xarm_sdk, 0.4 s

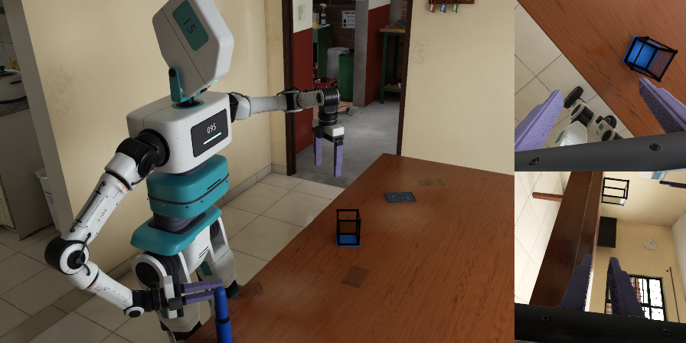R 239 -175 775, 75 66 -1, 3 -1 100, 24. L 411 321 1001, 0 0 -100, 80 -60 0, 110. Base. Camera 929 -1164 1700, -43 80 -41, 89 45 -5
right.set_servo_cartesian([239.3, -175.3, 774.7, 90.7, -1.5, 131.3])
right.set_gripper_position(159)
left.set_servo_cartesian([411.1, 321.2, 1001.0, 179.8, 0.0, 53.4])
left.set_gripper_position(731)
base.move(0.0, 0.0, 0.0)

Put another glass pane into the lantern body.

right.set_servo_cartesian([241.3, -180.3, 777.6, 90.1, -0.1, 129.3])
left.set_servo_cartesian([411.1, 321.1, 1000.9, 179.9, 0.0, 53.4])
